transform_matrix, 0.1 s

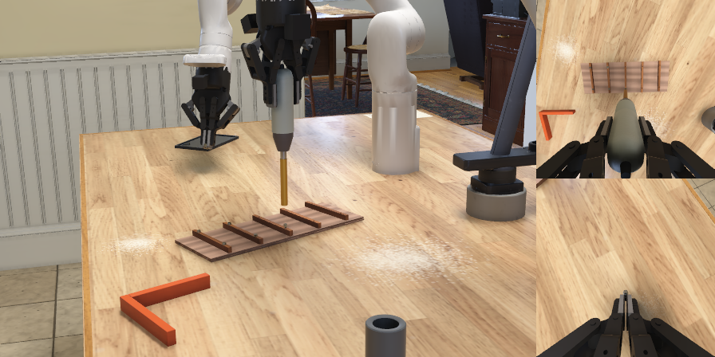R 438 -427 81, 18 34 -92, 89 -46 0, 2. L 382 14 244, 0 0 -100, -93 -36 0, 36. Camera 678 1230 450, -21 -94 -27, -97 22 -3
right matrix: 0.422 0.889 0.178 0.438 0.820 -0.458 0.343 -0.427 0.386 0.001 -0.922 0.081; gripper: 0.002
left matrix: 0.364 -0.931 0.003 0.382 -0.931 -0.364 -0.001 0.014 0.002 -0.002 -1.000 0.244; gripper: 0.036

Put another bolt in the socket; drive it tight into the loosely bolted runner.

right matrix: 0.298 0.942 0.150 0.440 0.837 -0.334 0.433 -0.397 0.459 -0.003 -0.889 0.081; gripper: 0.000
left matrix: 0.457 -0.889 0.003 0.386 -0.889 -0.457 0.000 0.012 0.001 -0.002 -1.000 0.248; gripper: 0.026
